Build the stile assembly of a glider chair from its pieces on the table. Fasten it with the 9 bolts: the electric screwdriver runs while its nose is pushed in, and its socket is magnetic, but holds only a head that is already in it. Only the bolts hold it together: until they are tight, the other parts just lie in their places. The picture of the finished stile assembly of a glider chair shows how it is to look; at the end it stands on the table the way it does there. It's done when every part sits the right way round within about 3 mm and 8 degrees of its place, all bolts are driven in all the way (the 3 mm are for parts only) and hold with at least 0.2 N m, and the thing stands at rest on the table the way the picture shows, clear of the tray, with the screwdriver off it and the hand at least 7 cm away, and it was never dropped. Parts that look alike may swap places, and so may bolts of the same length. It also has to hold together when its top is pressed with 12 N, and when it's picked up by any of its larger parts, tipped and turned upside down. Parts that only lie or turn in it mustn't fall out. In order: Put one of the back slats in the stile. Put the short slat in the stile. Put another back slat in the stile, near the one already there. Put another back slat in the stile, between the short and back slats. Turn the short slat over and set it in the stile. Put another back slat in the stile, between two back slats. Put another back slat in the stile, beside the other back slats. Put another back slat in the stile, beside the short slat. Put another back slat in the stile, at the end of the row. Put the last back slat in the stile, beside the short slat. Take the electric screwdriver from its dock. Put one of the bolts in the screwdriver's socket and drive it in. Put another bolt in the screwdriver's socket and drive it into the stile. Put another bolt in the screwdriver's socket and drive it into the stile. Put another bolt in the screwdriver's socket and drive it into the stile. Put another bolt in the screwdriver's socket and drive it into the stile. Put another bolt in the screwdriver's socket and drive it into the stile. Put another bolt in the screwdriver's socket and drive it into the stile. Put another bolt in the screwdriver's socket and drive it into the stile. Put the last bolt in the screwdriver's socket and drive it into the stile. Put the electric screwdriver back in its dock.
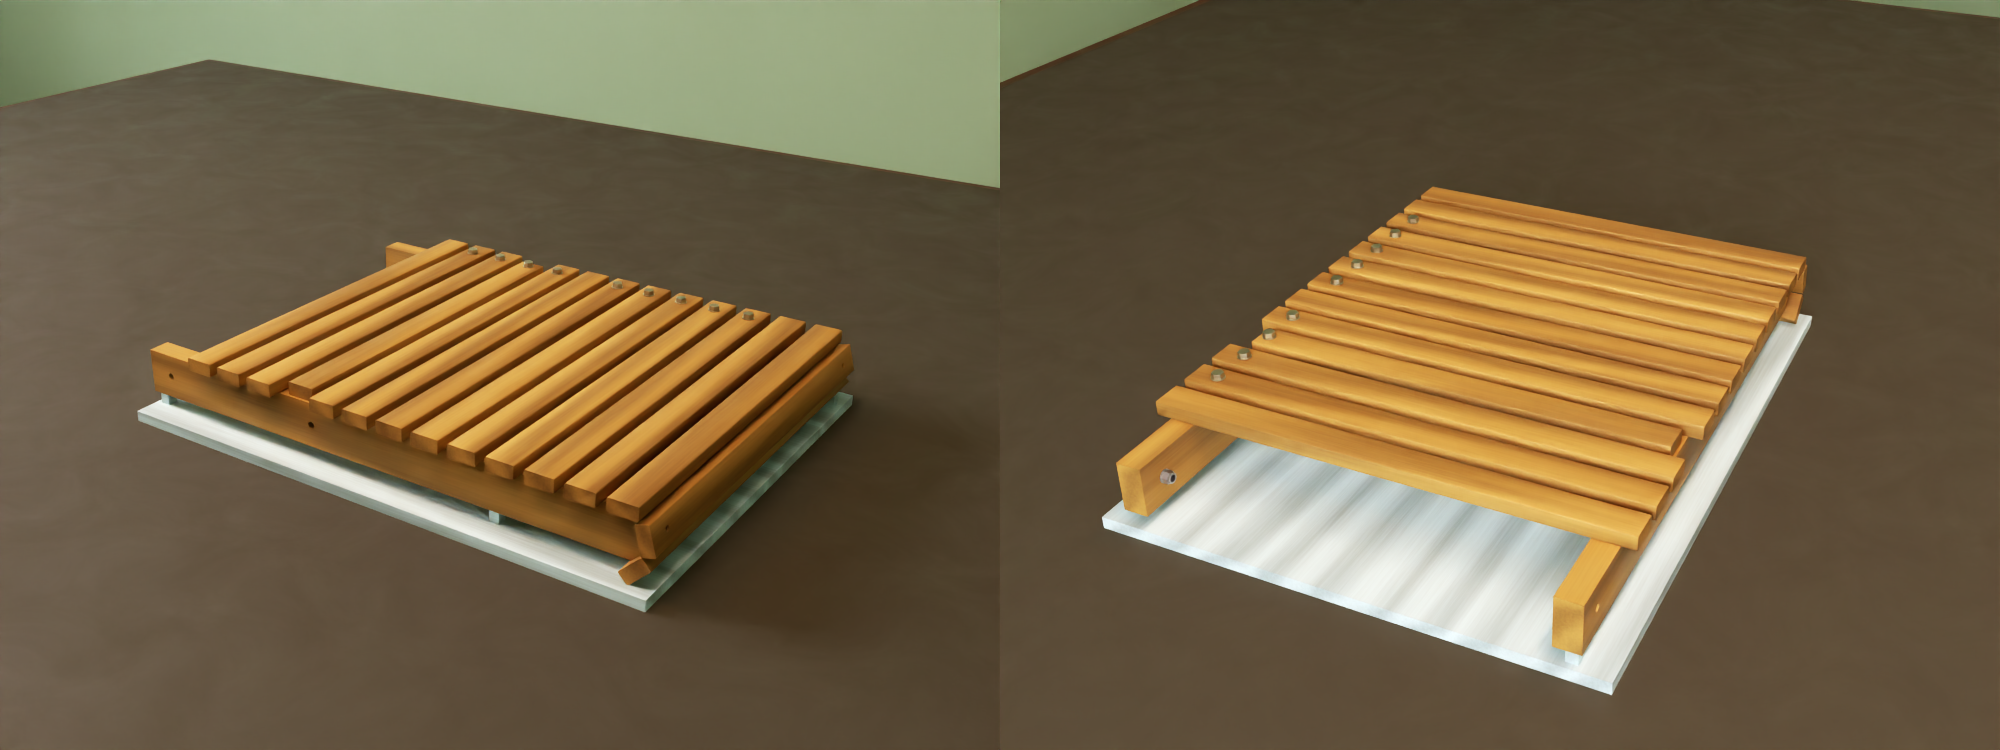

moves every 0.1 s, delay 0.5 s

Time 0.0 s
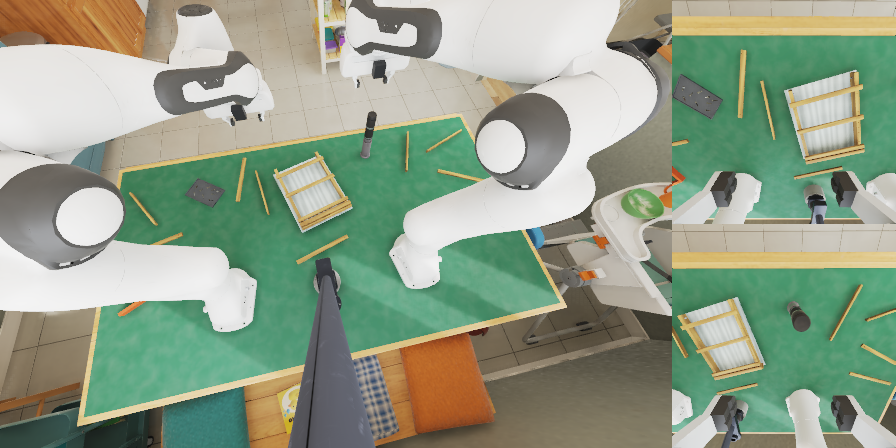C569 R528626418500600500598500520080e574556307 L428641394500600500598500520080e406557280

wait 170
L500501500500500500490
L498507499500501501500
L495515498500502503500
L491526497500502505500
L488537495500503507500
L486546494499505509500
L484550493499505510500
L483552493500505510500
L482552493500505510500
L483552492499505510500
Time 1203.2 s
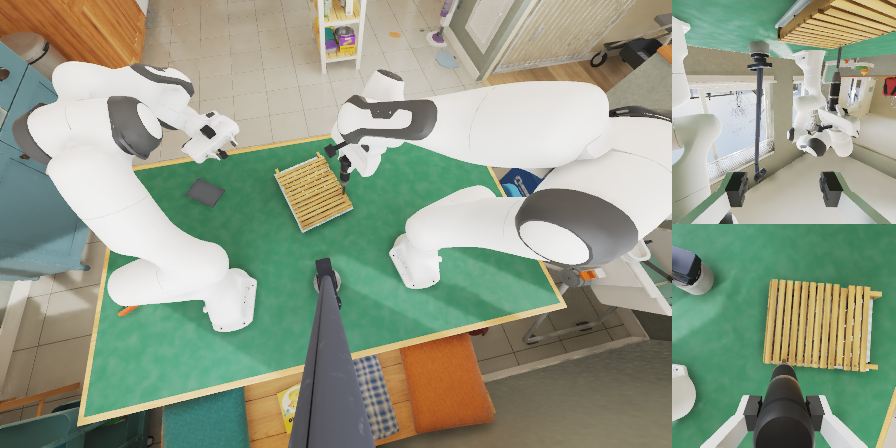C569 R507659364465591479447500585036e582560284 L403664384578507438562499578060e381586331

hold
hold
hold
hold
hold
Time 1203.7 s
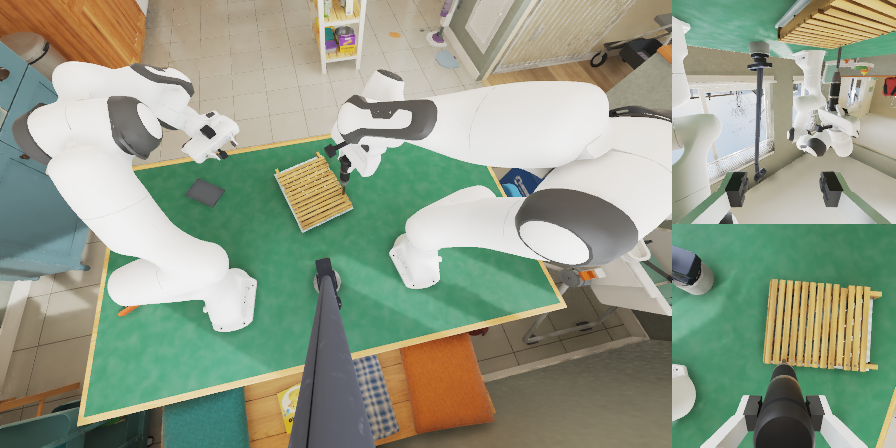C569 R507659364465591479447500585036e582560284 L403664384578507438562499578060e381586331

hold
hold
hold
R500499500
R500498501
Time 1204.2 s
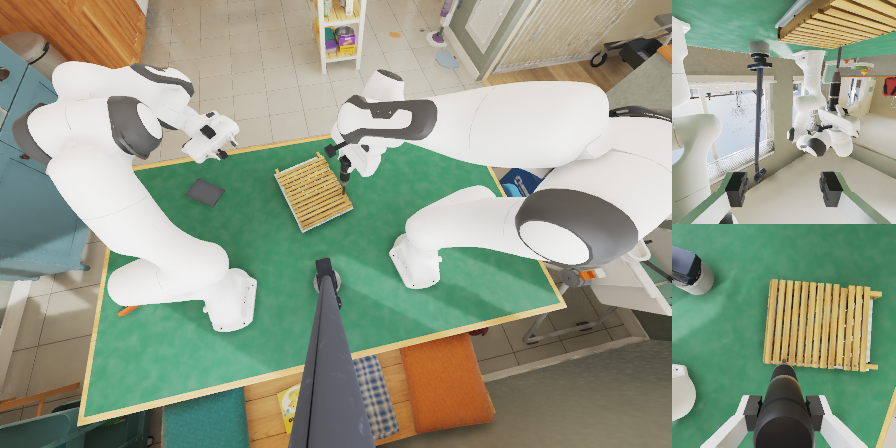C569 R507659364465591479447500585036e582560284 L403664384578507438562499578060e381586331

hold
R500499501
R500500500
R500500500
hold
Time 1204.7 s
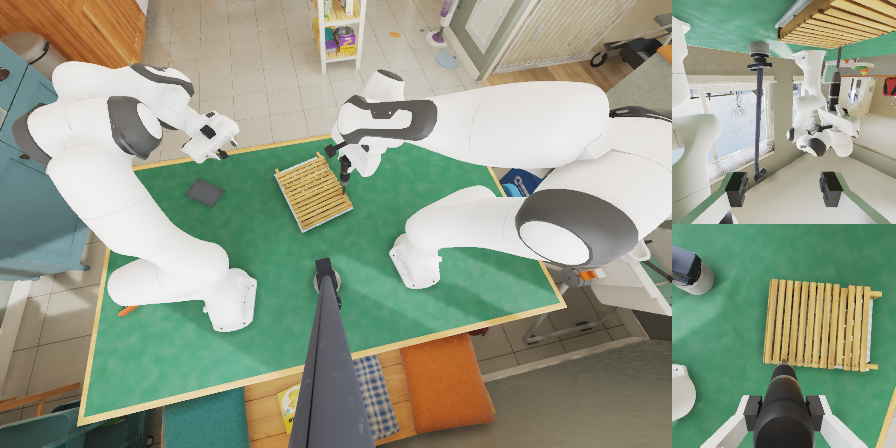C569 R507659364466592479447500585036e582560284 L403664384578507438562499578060e381586331

hold
hold
hold
hold
hold
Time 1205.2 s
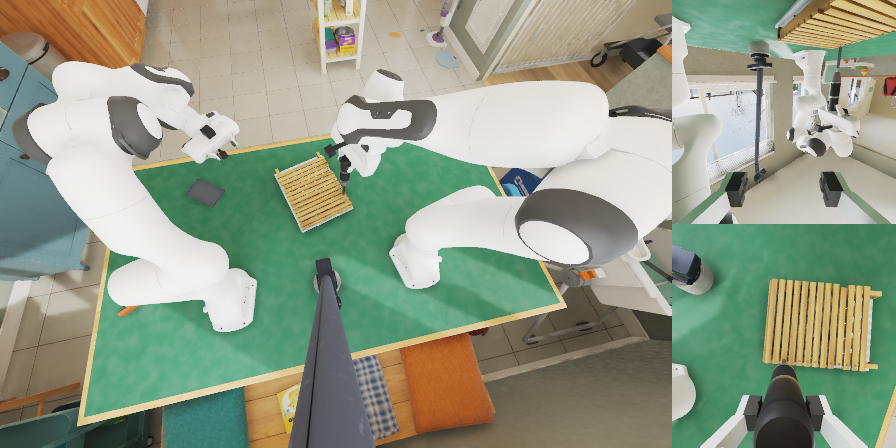C569 R506659364466592479447500585036e582560284 L403664384578507438562499578060e381586331

hold
hold
hold
hold
hold
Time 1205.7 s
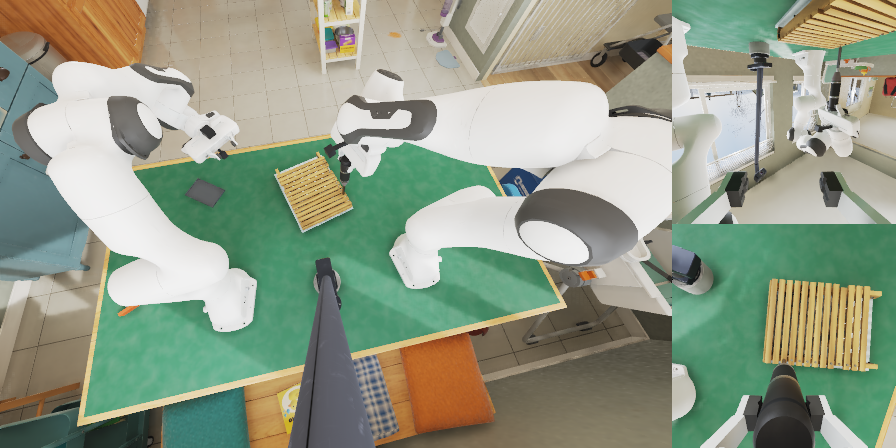C569 R506659364466592479447500585036e582560284 L403664384578507438562499578060e381586331

hold
hold
hold
hold
hold
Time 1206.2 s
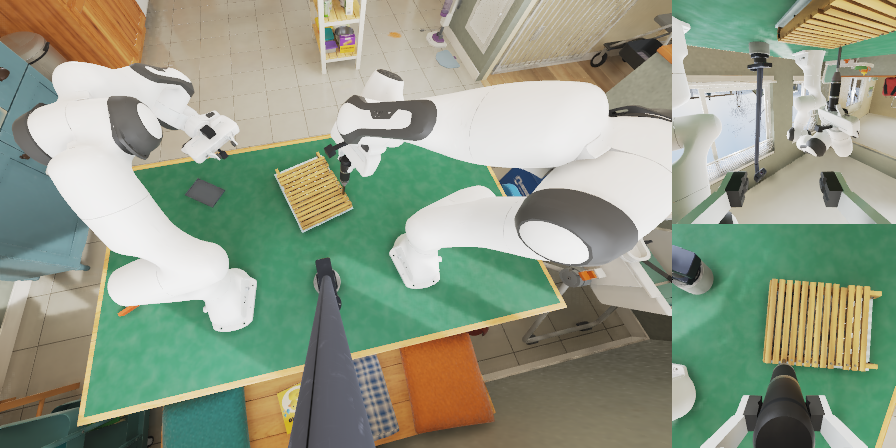C569 R506659364466592479447500585036e582560284 L403664384578507438562499578060e381586331

hold
hold
hold
hold
hold
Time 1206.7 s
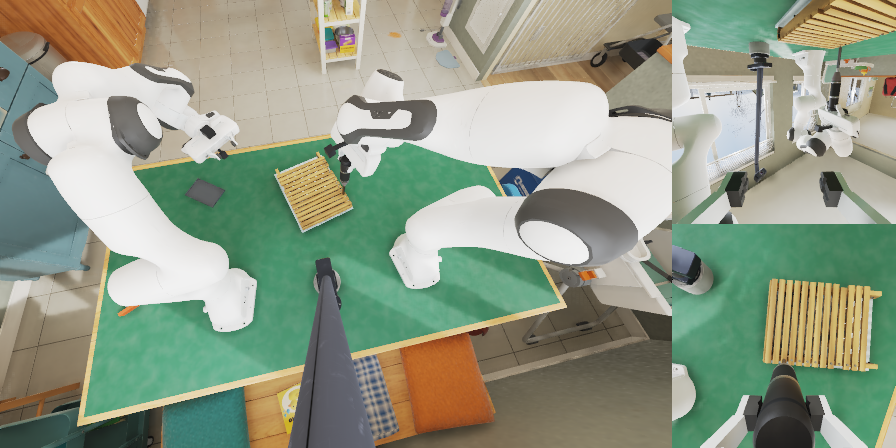C569 R506659364466592479447500585036e582560284 L403664384578507438562499578060e381586331

hold
hold
hold
hold
hold
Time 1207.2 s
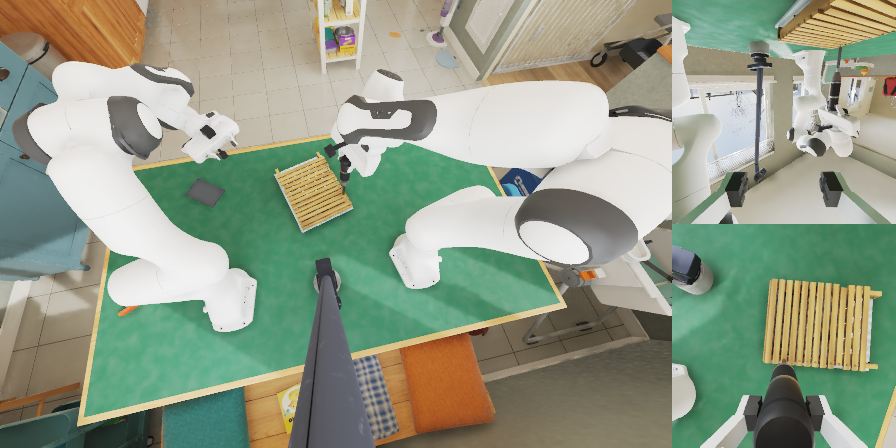C569 R506659364466592479447500585036e582560284 L403664384578507438562499578060e381586331

hold
hold
hold
hold
R500499500
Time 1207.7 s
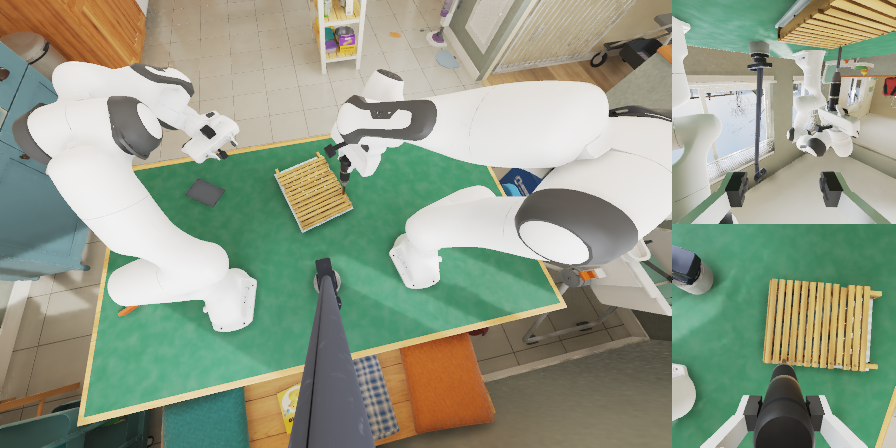C569 R506659364466592479447500585036e582560284 L403664384578507438562499578060e381586331

R500498500
hold
R499499500
hold
R500501500
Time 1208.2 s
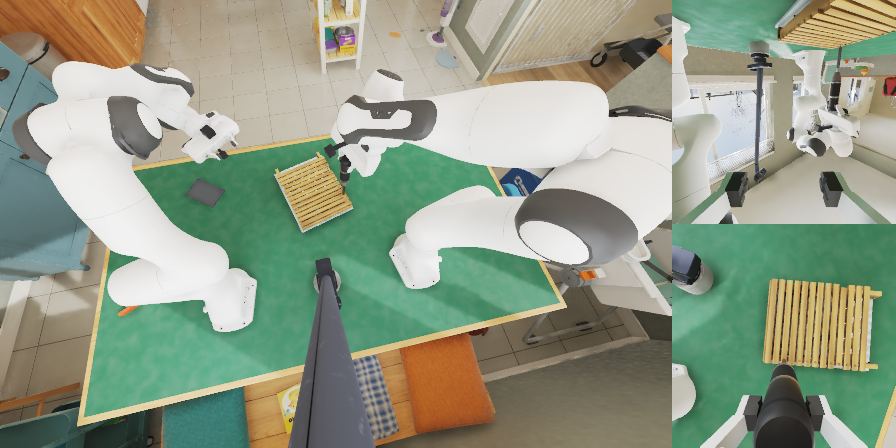C569 R506659364466592479447500585036e582560284 L403664384578507438562499578060e381586331

hold
hold
hold
hold
hold
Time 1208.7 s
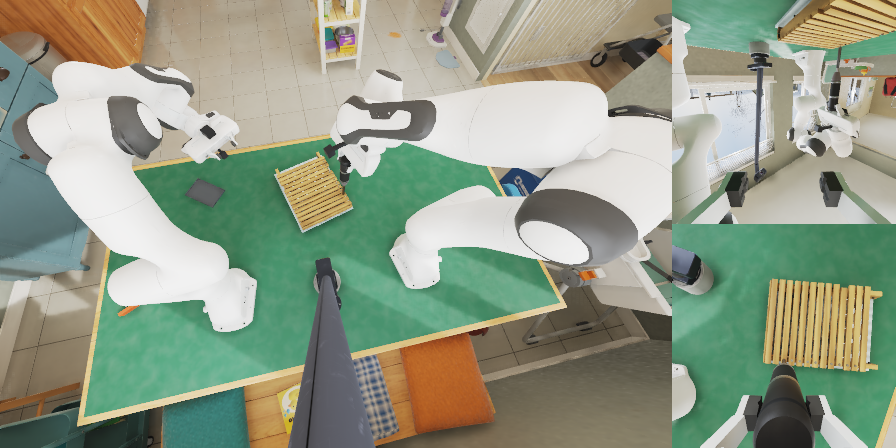C569 R506659364466592479447500585036e582560284 L403664384578507438562499578060e381586331

hold
hold
hold
hold
hold
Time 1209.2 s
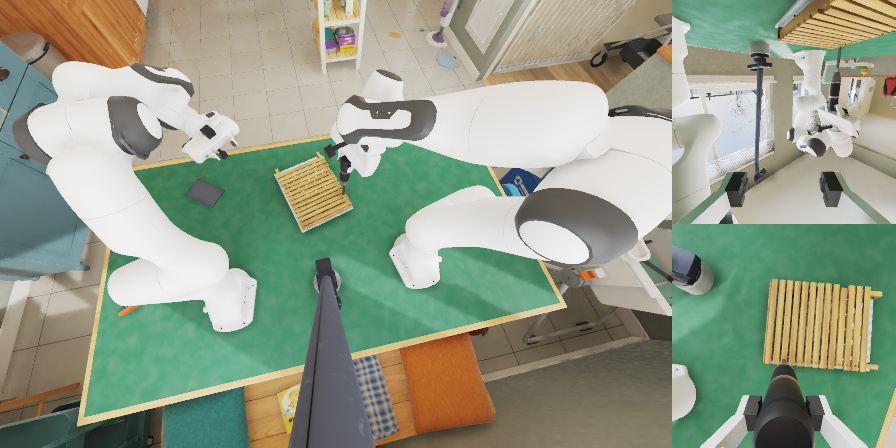C569 R506659364466592479447500585036e582560284 L403664384578507438562499578060e381586331

hold
hold
hold
hold
hold
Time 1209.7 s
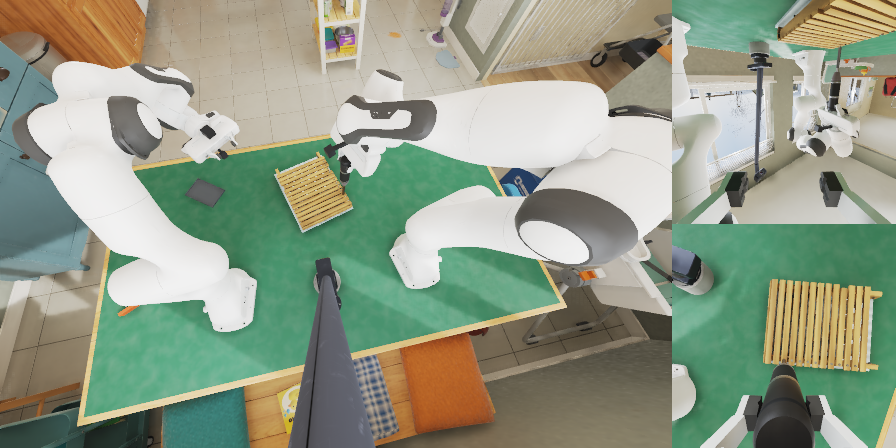C569 R506659364466592479447500585036e582560284 L403664384578507438562499578060e381586331

hold
hold
hold
hold
hold
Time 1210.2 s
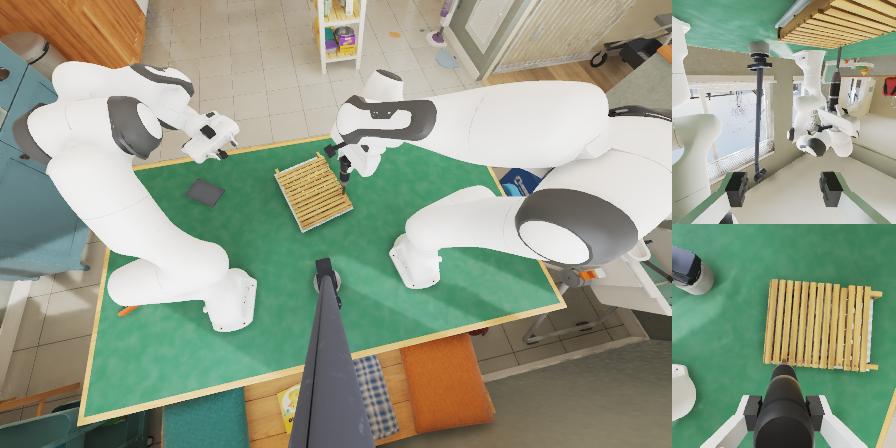C569 R506659364466592479447500585036e582560284 L403664384578507438562499578060e381586331

hold
hold
hold
hold
hold
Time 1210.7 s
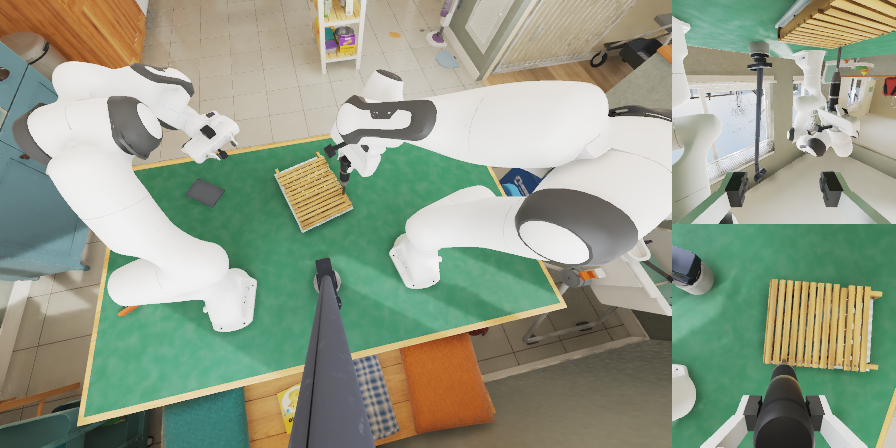C569 R506659364466592479447500585036e582560284 L403664384578507438562499578060e381586331

hold
hold
hold
hold
R500499501
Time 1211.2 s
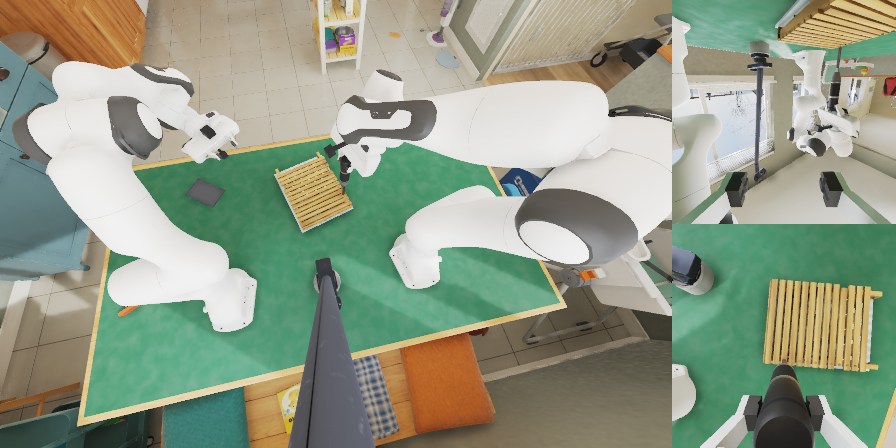C569 R506659364466592479447500585036e582560284 L403664384578507438562499578060e381586331

R500498501
hold
hold
R500500501
hold
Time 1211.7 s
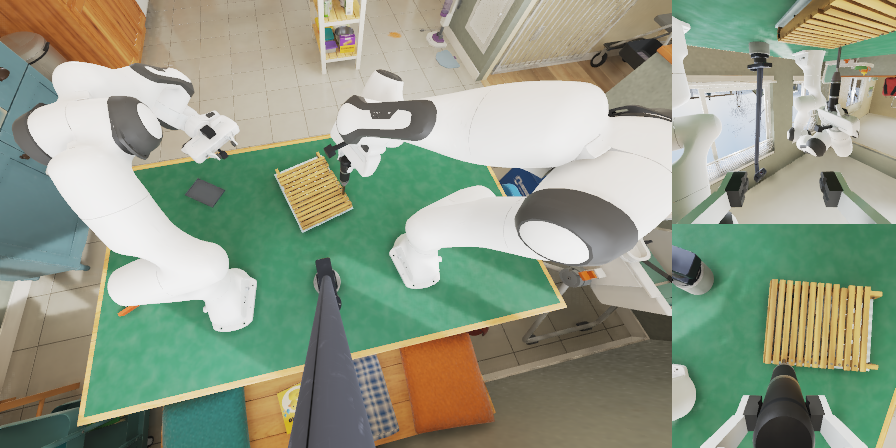C569 R506659364466592479447500585036e582560284 L403664384578507438562499578060e381586331

R500500500
hold
hold
hold
hold
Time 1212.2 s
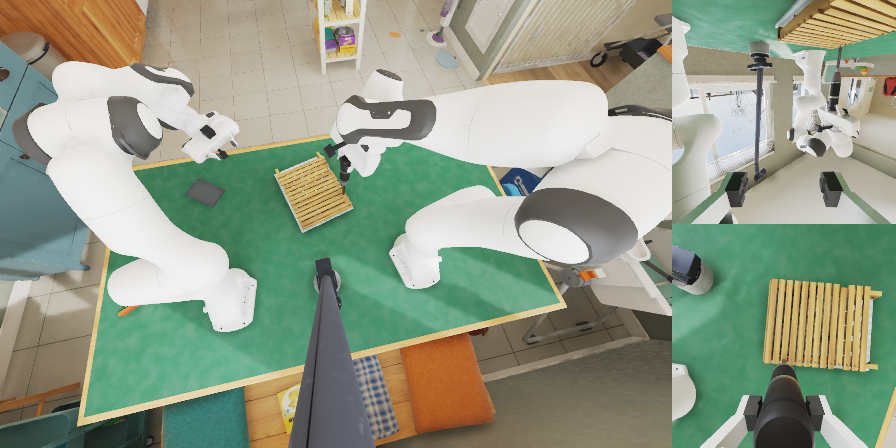C569 R506659364466592479447500585036e582560285 L403664384578507438562499578060e381586331

hold
hold
hold
hold
hold
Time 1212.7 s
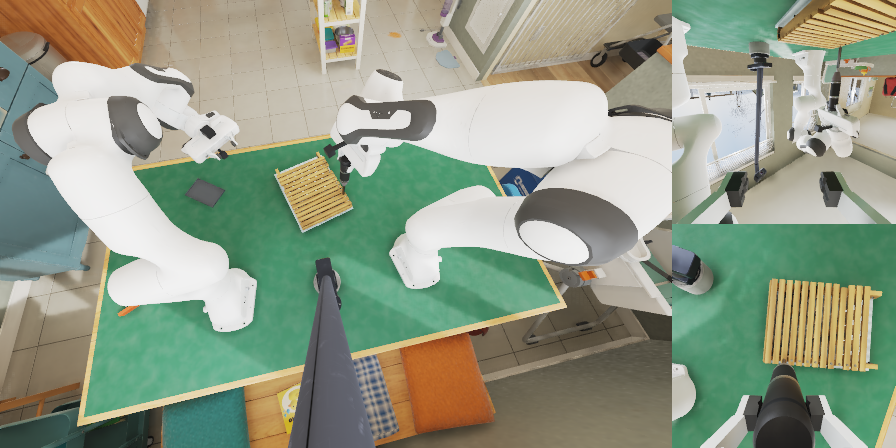C569 R506659364466592479447500585036e582560284 L403664384578507438562499578060e381586331

hold
hold
hold
hold
hold
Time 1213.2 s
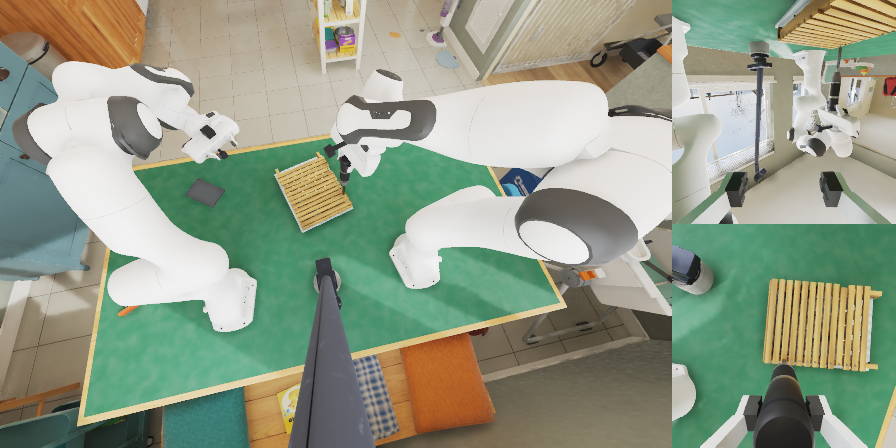C569 R506659364466592479447500585036e582560284 L403664384578507438562499578060e381586331

hold
hold
hold
hold
hold
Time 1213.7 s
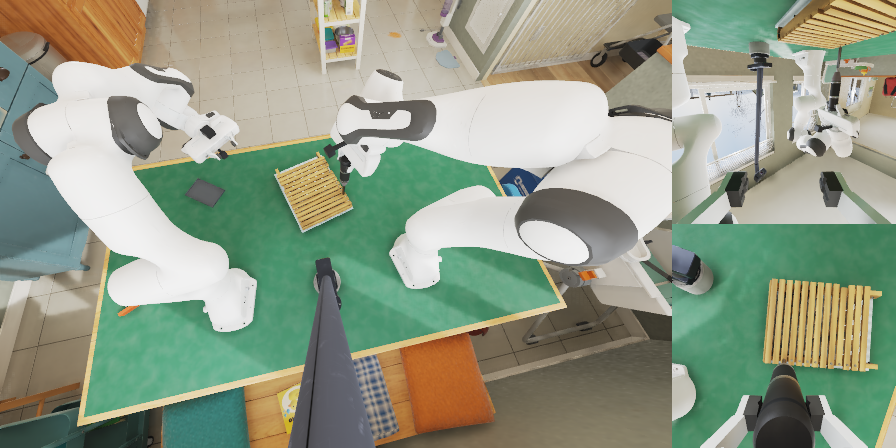C569 R506659364466592479447500585036e582560284 L403664384578507438562499578060e381586331

hold
hold
hold
hold
hold
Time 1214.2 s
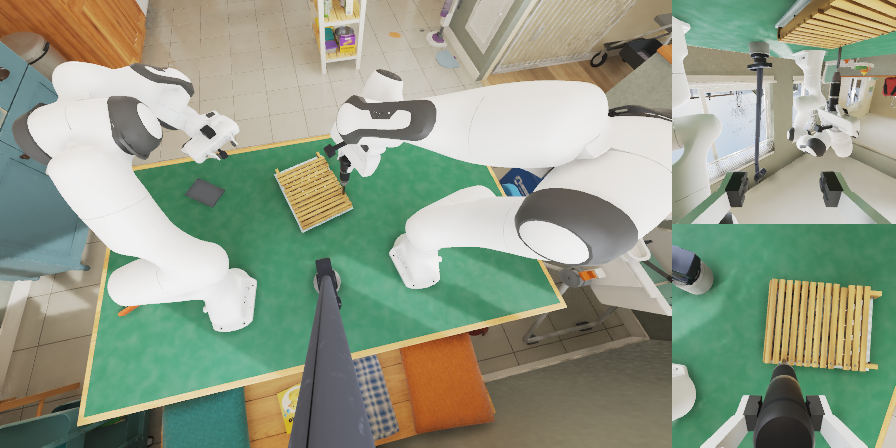C569 R506659364466592479447500585036e582560284 L403664384578507438562499578060e381586331

hold
hold
hold
hold
hold
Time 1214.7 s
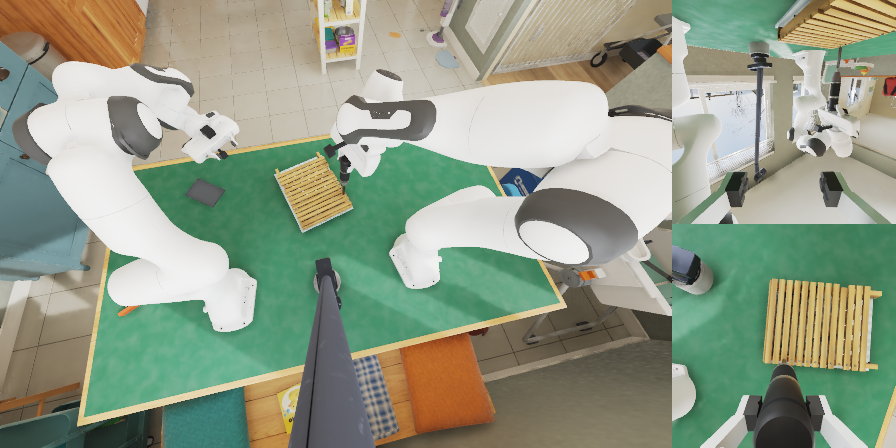C569 R506659364466592479447500585036e582560284 L403664384578507438562499578060e381586331

hold
hold
hold
R500499500
R499498500
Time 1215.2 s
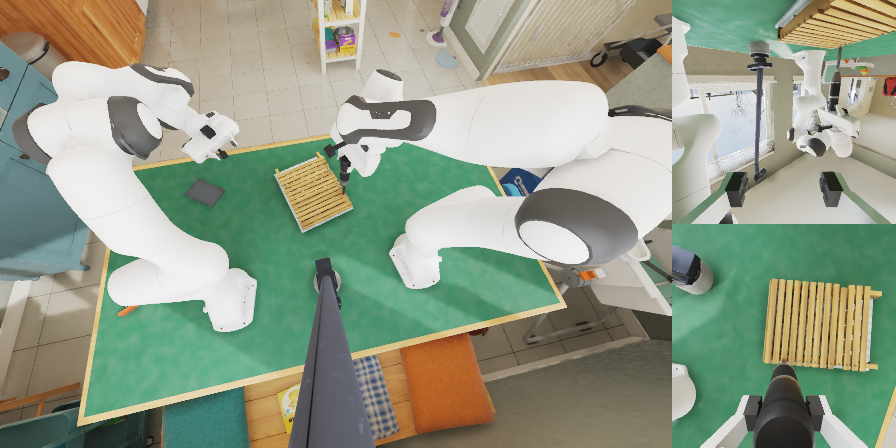C569 R506659364466592479447500585036e582560284 L403664384578507438562499578060e381586331

hold
R499499500
hold
R500500501
R500500501
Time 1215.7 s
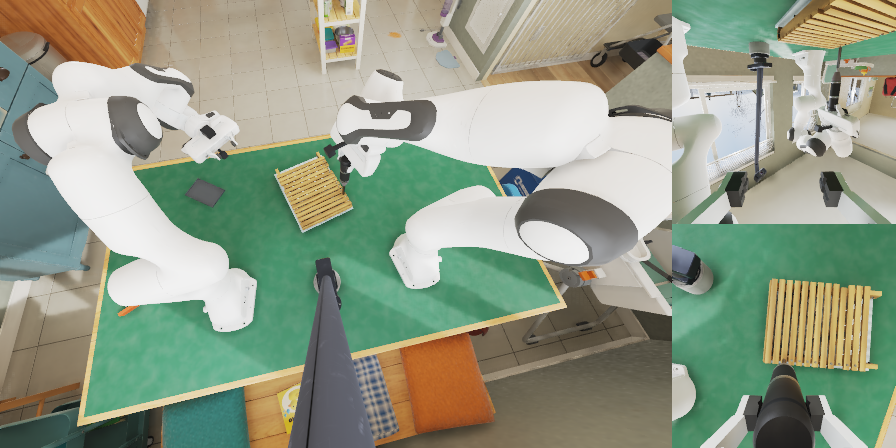C569 R506659364466592479447500585036e582560284 L403664384578507438562499578060e381586331

hold
hold
hold
hold
hold
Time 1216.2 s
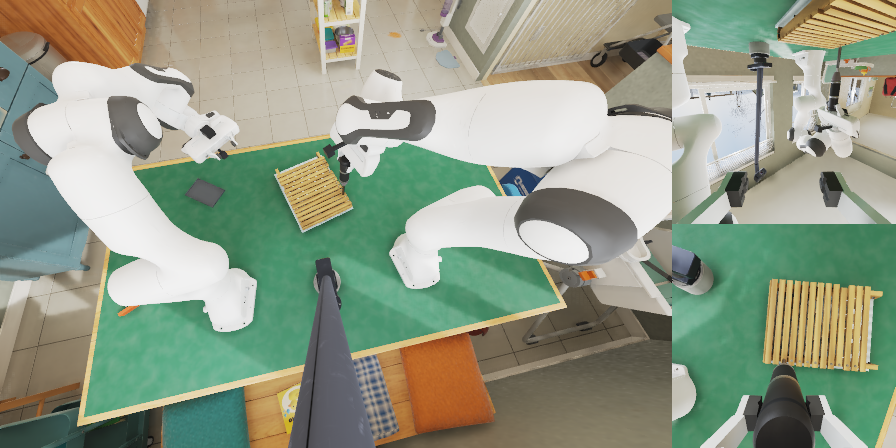C569 R506659364466592479447500585036e582560285 L403664384578507438562499578060e381586331

hold
hold
hold
hold
hold
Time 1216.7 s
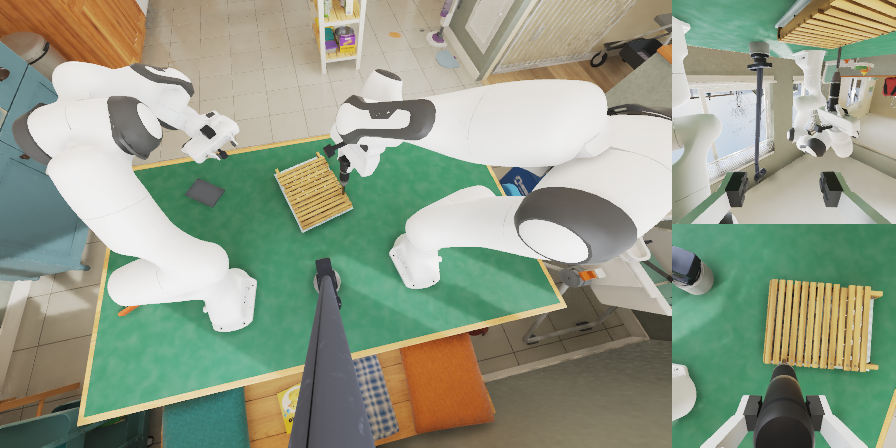C569 R506659364466592479447500585036e582560285 L403664384578507438562499578060e381586331

hold
hold
hold
hold
hold
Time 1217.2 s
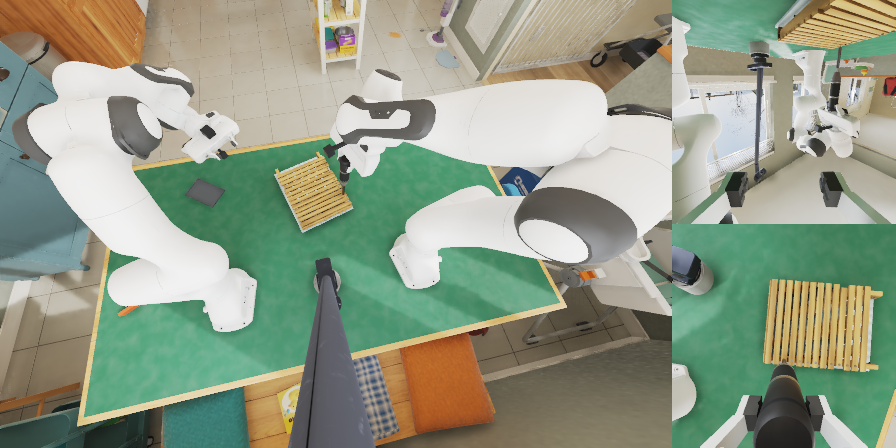C569 R506659364466592479447500585036e582560285 L403664384578507438562499578060e381586331

hold
hold
hold
hold
hold
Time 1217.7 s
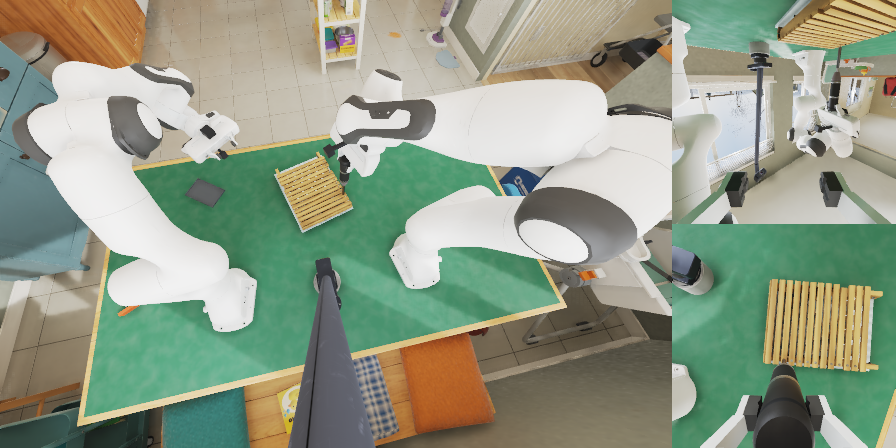C569 R506659364466592479447500585036e582560285 L403664384578507438562499578060e381586331

hold
hold
hold
hold
hold
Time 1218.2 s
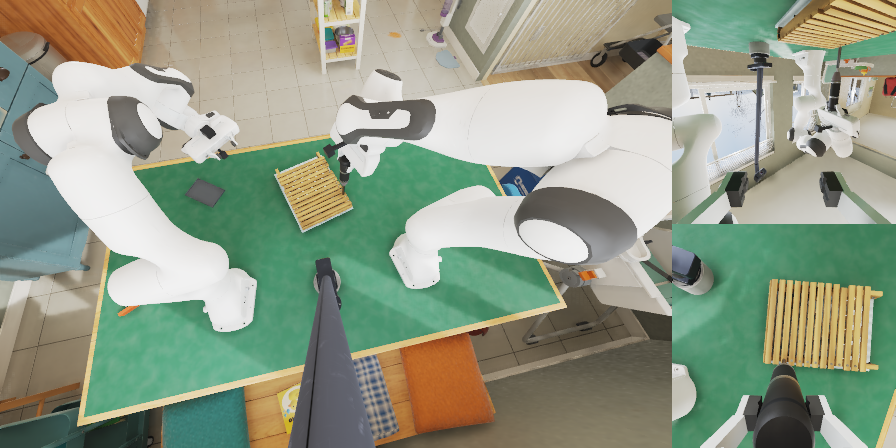C569 R506659364466592479447500585036e582560285 L403664384578507438562499578060e381586331

hold
hold
hold
hold
hold
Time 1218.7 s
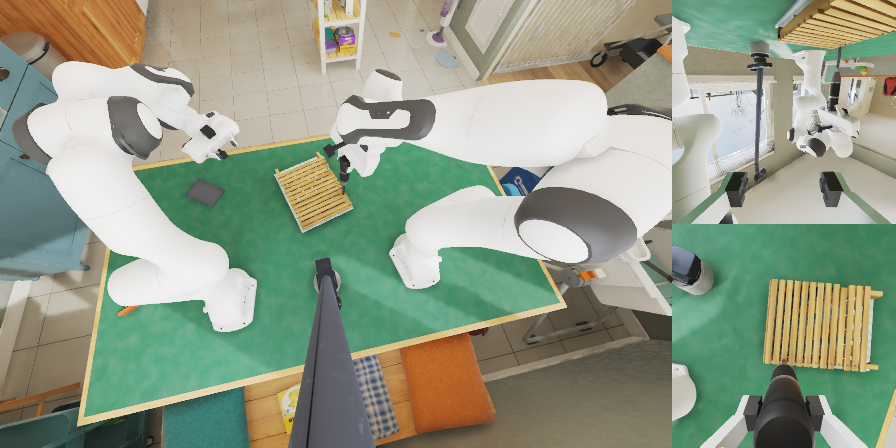C569 R506659364466592479447500585036e582560285 L403664384578507438562499578060e381586331

hold
R500501500
R500502500
R500503500
R500504500
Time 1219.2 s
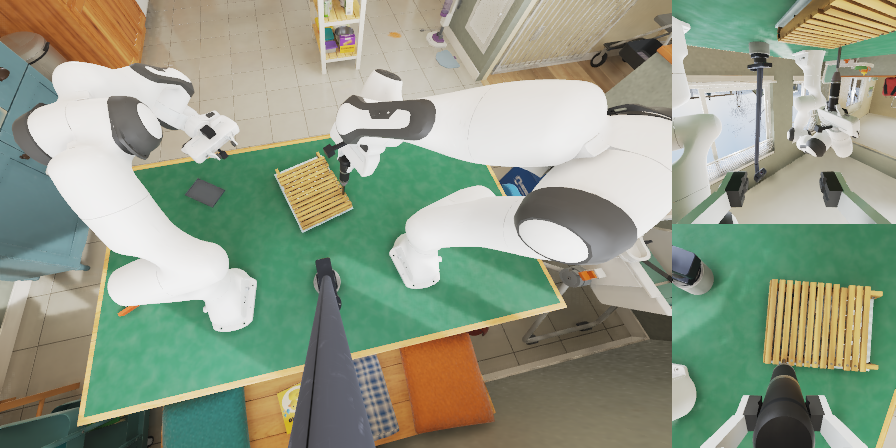C569 R506659364466592479447500585036e582560285 L403664384578507438562499578060e381586331

hold
R500503500
hold
R499503500
hold
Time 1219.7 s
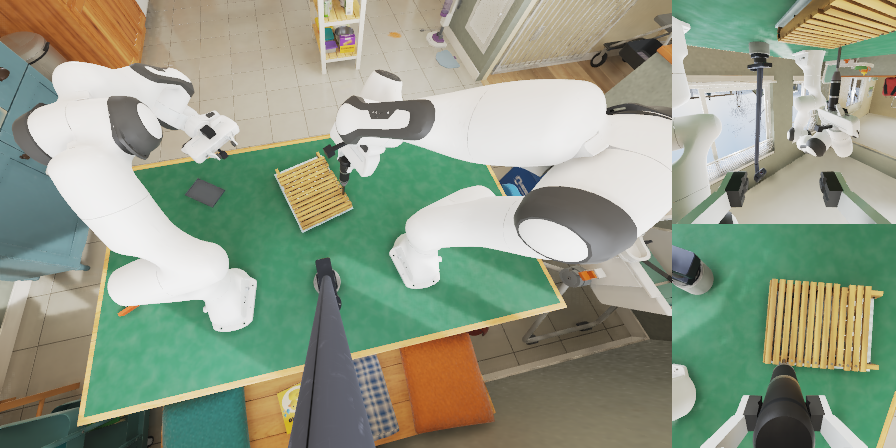C569 R506659364466592479447500585036e582560285 L403664384578507438562499578060e381586331

R500503500
hold
R500503500
hold
R500503500
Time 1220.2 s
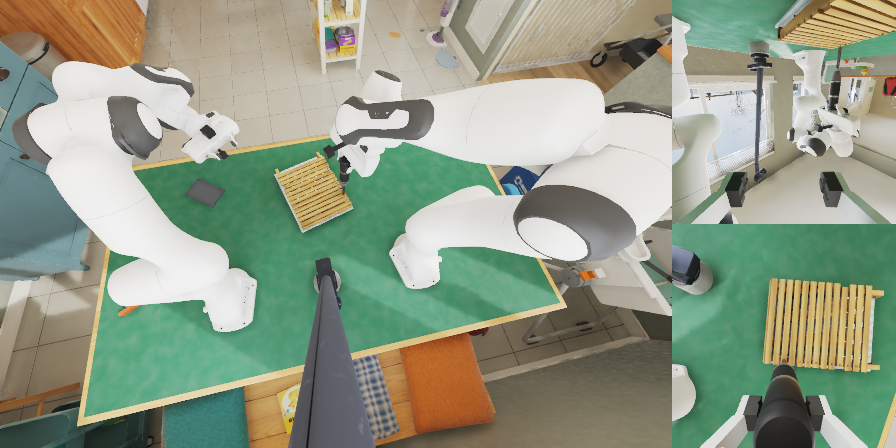C569 R506660364467592478447501585036e581560285 L403664384578507438562499578060e381586331

hold
R500503500
hold
R500504500
hold
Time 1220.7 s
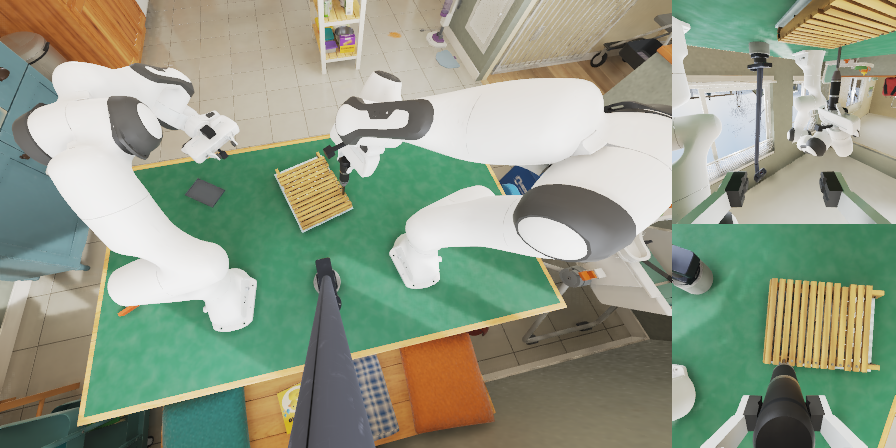C569 R506660364466592478447501585036e581560286 L403664384578507438562499578060e381586331

hold
hold
hold
hold
hold
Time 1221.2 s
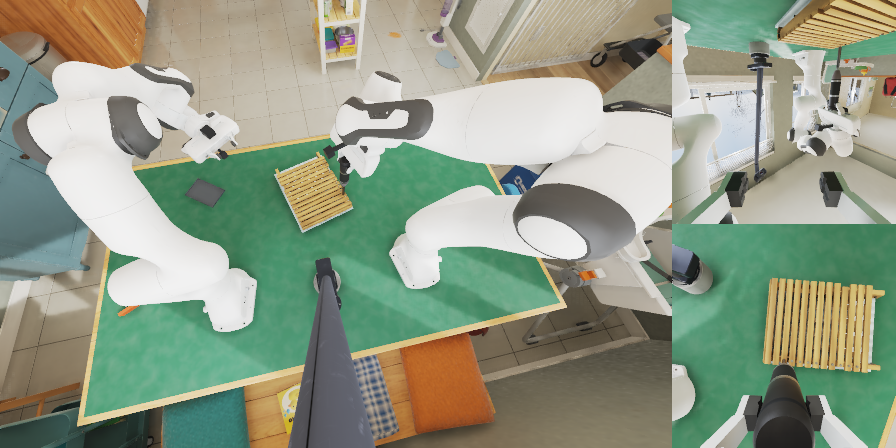C569 R506660364466592478447501585036e581560286 L403664384578507438562499578060e381586331

hold
hold
R500503500
R500504500
hold
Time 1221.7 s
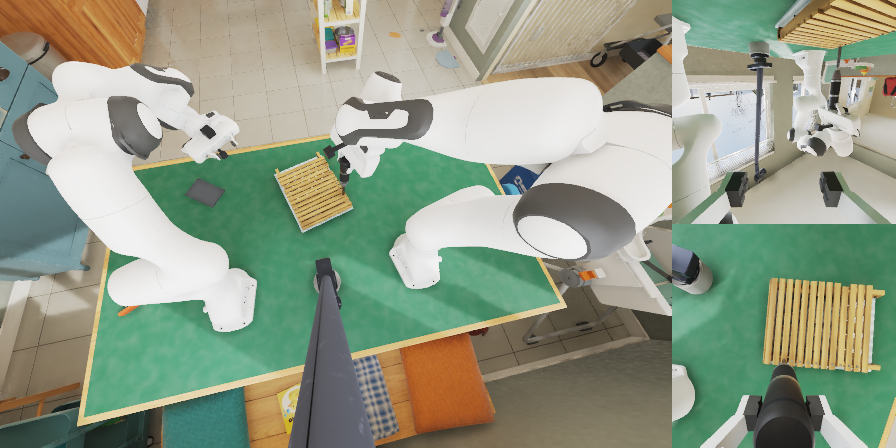C569 R506660364466592478447501585036e581560286 L403664384578507438562499578060e381586331

hold
hold
hold
hold
R500504500
